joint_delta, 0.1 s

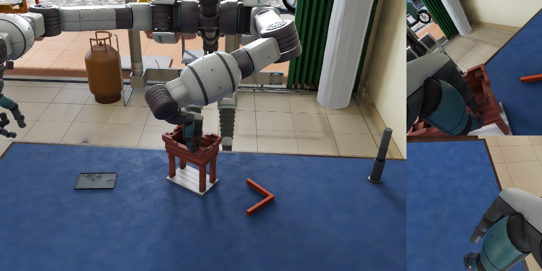R joints 130 65 -96 72 92 -83 48, 784 -577 1085, -24 40 -88, 72 -53 -44, 8, tips 22 38 153, 23 79 155, 9 55 93. L joints 129 10 -111 77 124 -106 -138, 682 -14 974, 5 11 -99, 92 -40 0, 0, tips 22 -45 153, 25 -68 155, 9 -56 79. Torso joints 430. Base. Camera 1868 103 1803, -83 -6 -55, -7 100 0

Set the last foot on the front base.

R500500500501500500500499t500500500i500500499m500500499 L498500499502498501500501t502490497i502512496m500500500 B500500500
